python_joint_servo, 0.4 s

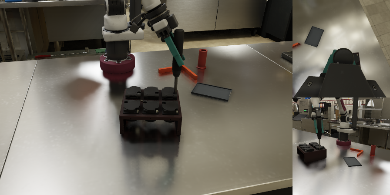R joints -5 28 93 21 57 -98, 471 145 213, 22 46 -86, 91 -41 1, 30. Camera 1201 -133 531, -84 19 -51, 22 98 1
arm.servo_j([-0.079, 0.483, 1.629, 0.362, 0.998, -1.712])
arm.gripper.move(0.030)

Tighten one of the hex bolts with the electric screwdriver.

arm.servo_j([-0.079, 0.483, 1.624, 0.355, 1.004, -1.708])
arm.gripper.move(0.001)
